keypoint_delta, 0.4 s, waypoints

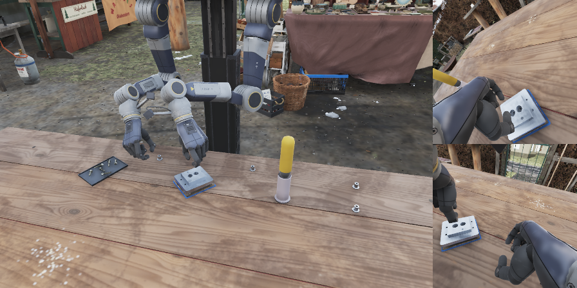R -251 594 873, 47 87 -12, -21 -2 -98, 14, tips 17 26 106, 17 68 108, 6 43 74, -10 41 66, -21 39 60. L -102 575 796, 1 100 0, -52 0 85, 14, tips 17 -27 107, 17 -68 108, 7 -44 74, -10 -40 66, -21 -39 60. Base. Camera 662, -2 54 84, 100 4 0

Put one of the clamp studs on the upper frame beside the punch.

R548518561388529533395530522t500500501i500500500m500500500r500500500l500500500 L500500500498500504502500496t500500499i500500500m500501500r500500500l500500500 B500500500
